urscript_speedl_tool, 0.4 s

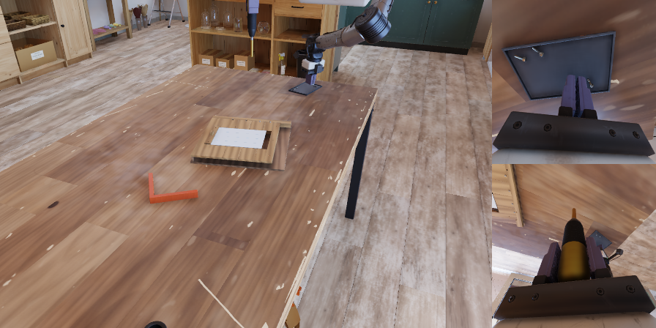R 24 269 1627, 0 100 -1, -19 1 98, 36. L 299 612 1783, -6 99 8, 83 1 55, 3. Base. Camera 650, 0 51 86, 100 0 0

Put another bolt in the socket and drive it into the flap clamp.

speedl(in_tool([0.000, 0.000, 0.000, 0.00, 0.00, 0.00]), a=5) # right
rq_move(254) # right
speedl(in_tool([-0.099, -0.143, -0.085, 0.11, -0.93, 0.86]), a=5) # left
rq_move(241) # left
set_base([0.000, 0.000, 0.000])
